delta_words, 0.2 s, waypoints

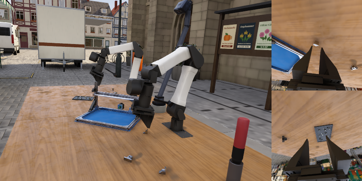R -267 292 1531, -34 94 -2, 6 0 -100, 56. L 79 360 905, -15 99 5, 13 6 -99, 28. Camera 408, 1 21 98, 100 -5 0

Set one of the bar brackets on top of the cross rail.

R right 1 tipaway 0 L down 2 away 2 tipnear 4 cw 14 tipleft 3
